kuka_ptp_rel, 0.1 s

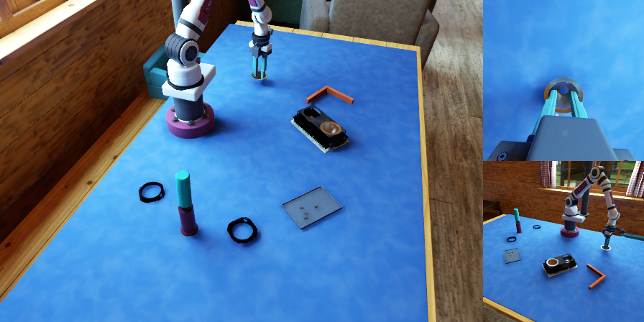R joints -65 38 112 -9 35 161, 158 337 39, 0 0 -100, -97 26 0, 24. Camera 486 -901 814, -22 67 -71, 95 31 0

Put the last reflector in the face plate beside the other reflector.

PTP_REL {A1 0.49, A2 -1.59, A3 -0.02, A4 -0.50, A5 1.85, A6 -0.51}
GRIP(29.5)
